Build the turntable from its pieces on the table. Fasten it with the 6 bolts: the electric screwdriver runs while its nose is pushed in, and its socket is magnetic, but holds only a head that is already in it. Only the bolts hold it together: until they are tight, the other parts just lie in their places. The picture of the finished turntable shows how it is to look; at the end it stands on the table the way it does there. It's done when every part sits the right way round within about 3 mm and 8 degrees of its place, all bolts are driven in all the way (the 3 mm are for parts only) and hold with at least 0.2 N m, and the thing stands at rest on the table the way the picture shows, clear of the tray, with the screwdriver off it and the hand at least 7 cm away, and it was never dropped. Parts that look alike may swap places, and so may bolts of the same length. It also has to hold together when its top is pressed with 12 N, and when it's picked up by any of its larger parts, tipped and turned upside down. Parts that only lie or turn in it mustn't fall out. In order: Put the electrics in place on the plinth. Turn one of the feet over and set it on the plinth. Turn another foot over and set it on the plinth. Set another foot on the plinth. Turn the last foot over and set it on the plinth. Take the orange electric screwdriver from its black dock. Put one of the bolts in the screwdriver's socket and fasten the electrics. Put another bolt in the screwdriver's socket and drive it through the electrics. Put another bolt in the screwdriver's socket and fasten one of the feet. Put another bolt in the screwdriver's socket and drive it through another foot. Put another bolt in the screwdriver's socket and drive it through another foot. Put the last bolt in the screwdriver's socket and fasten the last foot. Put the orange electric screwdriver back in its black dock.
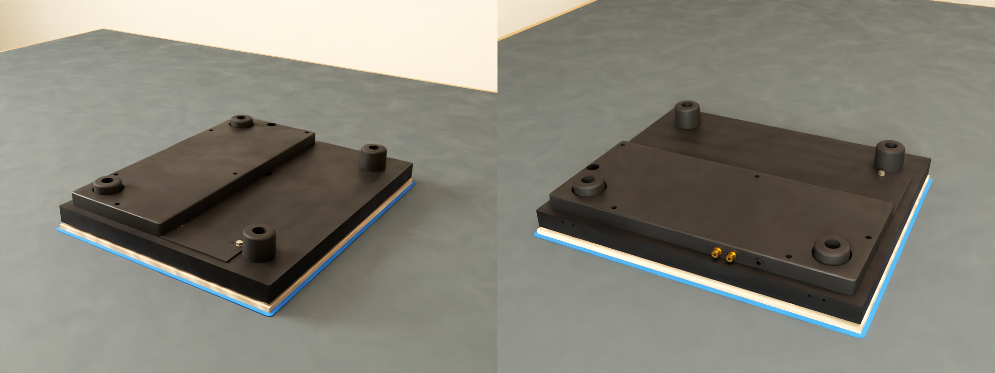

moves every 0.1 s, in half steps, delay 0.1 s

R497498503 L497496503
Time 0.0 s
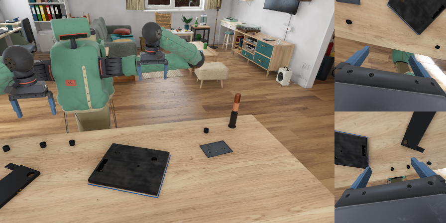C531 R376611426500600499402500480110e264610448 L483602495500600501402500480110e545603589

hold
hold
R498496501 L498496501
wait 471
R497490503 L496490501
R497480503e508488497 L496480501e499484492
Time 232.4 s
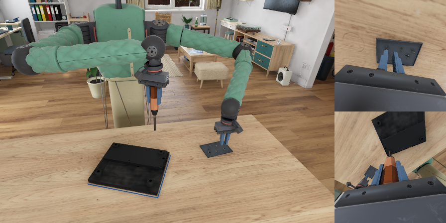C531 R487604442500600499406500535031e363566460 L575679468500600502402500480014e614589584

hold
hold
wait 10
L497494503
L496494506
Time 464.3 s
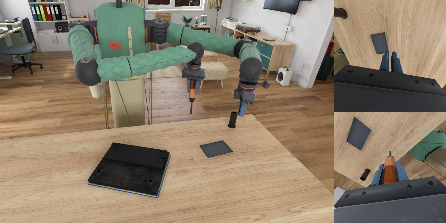C531 R536625512501600498406502535031e419581471 L586627456499600501493501400008e617584579

B500524500
B500529500
B500533500
B500537499
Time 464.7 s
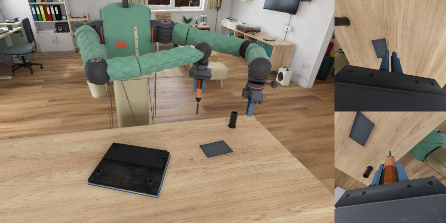C531 R547626514501600498406501535031e430581473 L597628459499600501494501400008e628584582

B500540500
B500543500
B500545500
B500545500
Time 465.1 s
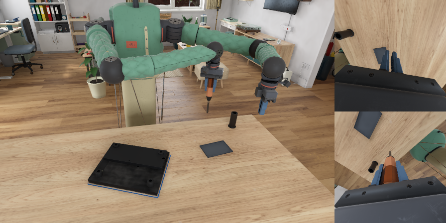C531 R563626517501600498406501535031e447581476 L613628462499600501493501400008e645584585

B500545500
B500545500
B500541500
B500539500
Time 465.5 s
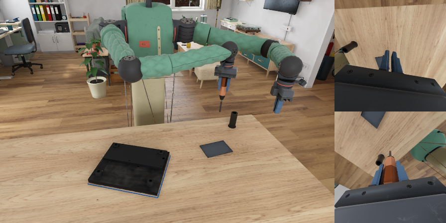C531 R582626521501600498406501535031e465581480 L632628465499600501493501400008e663584588

B500537500
B500533500
B500529500
B500524500
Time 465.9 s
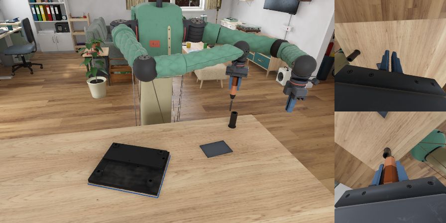C531 R597626524501600498406501535031e479581482 L647628468499600501493501400008e677584590

B500518500
B500512500
B500507500
hold
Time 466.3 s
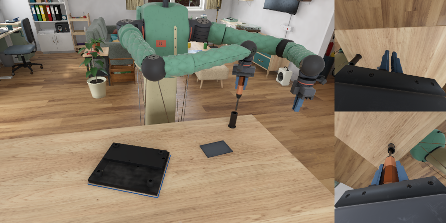C531 R603626525501600498406501535031e484581483 L653628469499600501493501400008e683584591

hold
hold
hold
hold
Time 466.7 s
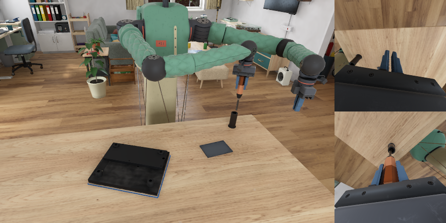C531 R603626525501600498406501535031e485581484 L653628469499600501493501400008e683584592

hold
hold
hold
hold
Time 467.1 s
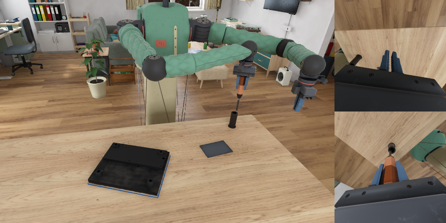C531 R604626525501600498406501535031e485581484 L654628469499600501493501400008e683584592

hold
hold
hold
hold
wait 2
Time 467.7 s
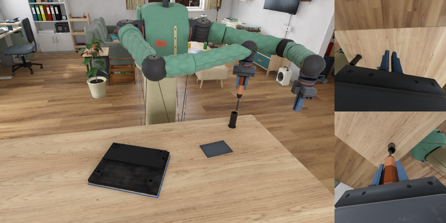C531 R603626525501600498406501535031e485581484 L653628469499600501493501400008e683584592

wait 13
R495500504
R493506505
R489518506
R487530506
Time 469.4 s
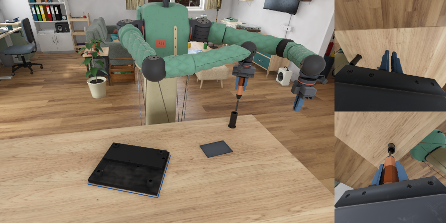C531 R603628526501600498406502535031e484582483 L654628469499600501493501400008e683584592

R489544506
R492550503
R496554501
R498556501
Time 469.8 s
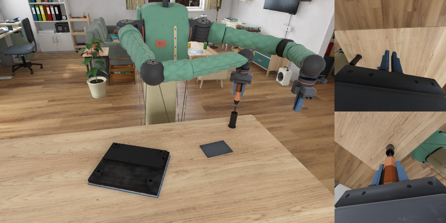C531 R601639526501600498406501535031e482588484 L653628469499600501493501400008e683584592

R499552503
R497548503
R497536503
R499524503
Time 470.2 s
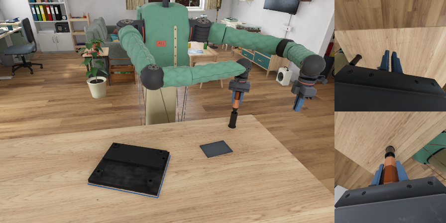C531 R601651526501600498406501535031e482593485 L654628469499600501493501400008e683584592

R499514503
R497508503
R496504501
R497502503
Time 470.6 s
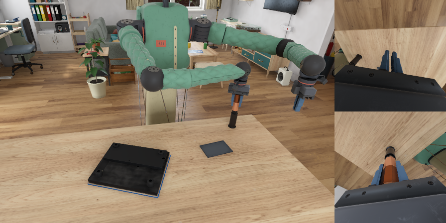C531 R602654526502600498406502535031e482595485 L654628469499600501493501400008e683584592

hold
hold
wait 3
R497502503501500502521
hold
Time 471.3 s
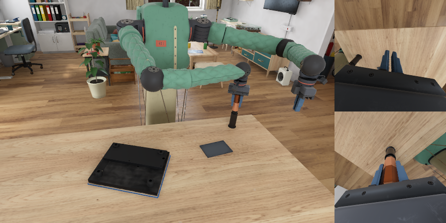C531 R602654526501600497406502535037e482595485 L653628469499600501493501400008e683584592

hold
R496496501
hold
R496492501
R499488503
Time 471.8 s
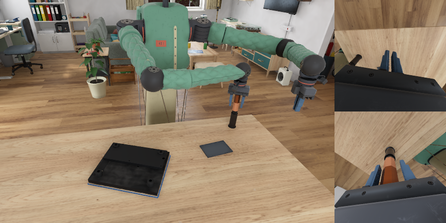C531 R601654526500600498406501535052e482595485 L653628469499600501493501400008e683584592

R499474503
R499460504
R499444503e506486500
R498434501
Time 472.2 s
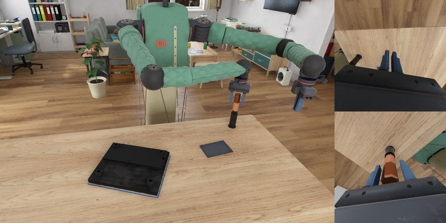C531 R602647526501600498406501535052e483592485 L654628469499600501493501400008e683584592

R496430501
R497428503
R499434503
R497448503
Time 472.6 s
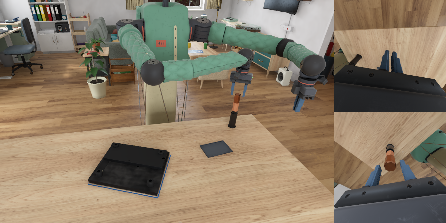C531 R602633526501600498406501535052e483584484 L653628469499600501493501400008e683584592

R496466501
R498478501
hold
hold
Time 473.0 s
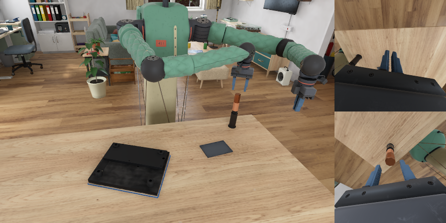C531 R602628526500600498406501535052e483582483 L653628469499600501493501400008e683584592

hold
R497496503
hold
hold
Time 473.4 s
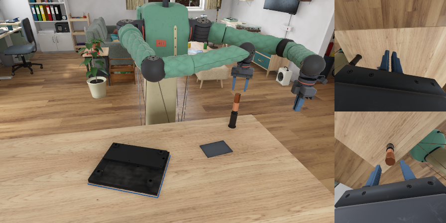C531 R602628526500600498406501535052e483582483 L653628469499600501493501400008e683584592

hold
hold
hold
hold
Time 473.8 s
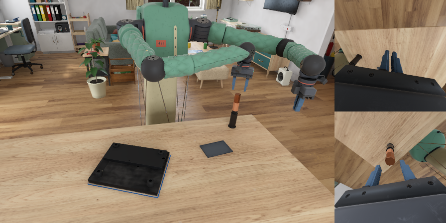C531 R602628526500600498406501535052e483582483 L653628469499600501493501400008e683584592

done
